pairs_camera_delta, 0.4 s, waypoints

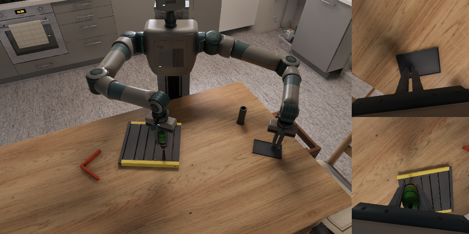R -61 122 1213, 2 70 71, -93 -25 28, 37. L 524 155 1368, 2 70 71, -94 -23 26, 9. Base. Camera 1114, -2 -70 -71

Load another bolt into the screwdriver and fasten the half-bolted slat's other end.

R: position x=+0 y=+2 z=+3 rotation rx=+0.0 ry=-0.1 rz=+0.1 grip=-10 | L: position x=+0 y=+0 z=+0 grip=+1 | base forward=+0 left=+0 turn_left=+0.0
